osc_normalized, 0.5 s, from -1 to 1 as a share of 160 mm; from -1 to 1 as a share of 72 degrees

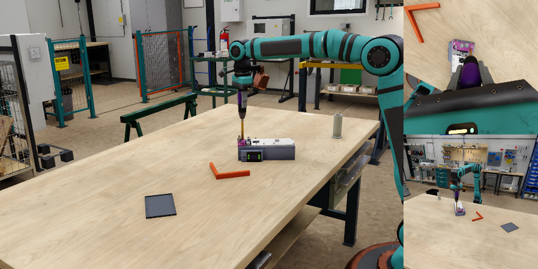R 765 -182 985, 1 1 -100, 70 -71 0, 34. Base. Camera 190 1312 1361, 44 -85 -30, -89 -45 -5

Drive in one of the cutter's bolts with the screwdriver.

[0.000, 0.000, 0.000, 0.000, 0.000, 0.000, 0.98, 0.000, 0.000, 0.000]
